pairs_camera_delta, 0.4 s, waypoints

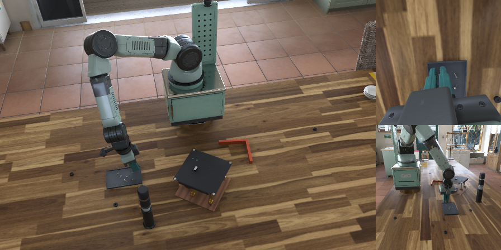R -223 176 1511, 23 66 72, 29 66 -70, 9. Camera 1213, -3 -71 -70

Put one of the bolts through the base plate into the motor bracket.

position x=+1 y=+13 z=+14 rotation rx=+0.4 ry=-0.7 rz=-0.7 grip=+1
